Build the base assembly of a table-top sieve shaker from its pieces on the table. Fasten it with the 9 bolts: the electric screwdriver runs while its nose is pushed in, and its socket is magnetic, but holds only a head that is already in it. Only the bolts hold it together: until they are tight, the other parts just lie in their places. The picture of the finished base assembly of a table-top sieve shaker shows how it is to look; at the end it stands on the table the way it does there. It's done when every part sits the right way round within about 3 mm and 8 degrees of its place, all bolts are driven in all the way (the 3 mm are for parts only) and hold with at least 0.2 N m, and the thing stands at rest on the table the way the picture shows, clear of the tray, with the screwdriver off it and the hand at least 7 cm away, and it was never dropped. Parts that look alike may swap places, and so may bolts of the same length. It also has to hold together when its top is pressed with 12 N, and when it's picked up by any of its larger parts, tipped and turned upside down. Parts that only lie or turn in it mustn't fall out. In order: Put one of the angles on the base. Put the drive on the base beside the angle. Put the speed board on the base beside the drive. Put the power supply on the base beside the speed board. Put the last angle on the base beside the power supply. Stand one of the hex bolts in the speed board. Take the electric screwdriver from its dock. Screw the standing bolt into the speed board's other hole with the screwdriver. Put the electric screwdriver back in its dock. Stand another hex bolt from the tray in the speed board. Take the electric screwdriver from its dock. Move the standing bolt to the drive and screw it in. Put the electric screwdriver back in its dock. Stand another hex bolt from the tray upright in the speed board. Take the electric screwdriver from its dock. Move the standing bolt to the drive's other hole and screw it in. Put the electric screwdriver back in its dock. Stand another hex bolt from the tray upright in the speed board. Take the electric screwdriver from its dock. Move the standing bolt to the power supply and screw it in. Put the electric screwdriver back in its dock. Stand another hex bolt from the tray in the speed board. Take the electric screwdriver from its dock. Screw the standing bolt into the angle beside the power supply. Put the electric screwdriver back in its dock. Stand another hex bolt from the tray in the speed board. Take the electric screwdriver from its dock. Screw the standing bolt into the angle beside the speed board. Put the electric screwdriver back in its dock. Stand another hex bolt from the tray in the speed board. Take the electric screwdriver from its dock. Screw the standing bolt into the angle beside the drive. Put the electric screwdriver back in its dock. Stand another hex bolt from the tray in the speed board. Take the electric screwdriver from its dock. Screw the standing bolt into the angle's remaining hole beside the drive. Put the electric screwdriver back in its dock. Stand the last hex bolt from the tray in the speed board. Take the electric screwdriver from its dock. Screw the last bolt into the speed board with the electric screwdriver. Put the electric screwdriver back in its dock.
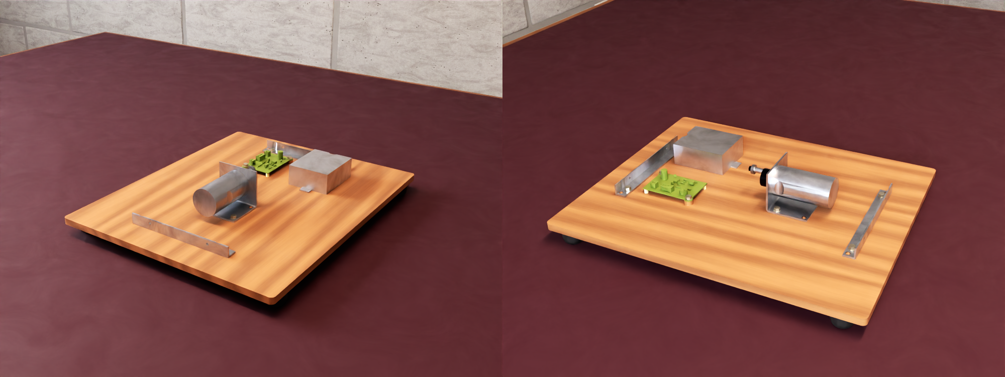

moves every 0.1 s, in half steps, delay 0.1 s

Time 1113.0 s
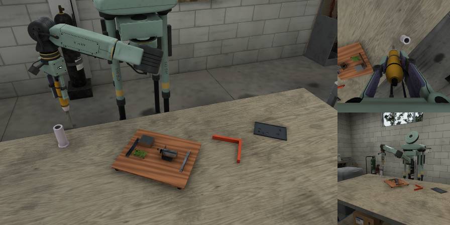C536 R402626455499600499418500558029e490594462

R600508473502492499500e593492535
R599510476500492500500
R603512474499490498500
R599512476501492497500e579500547
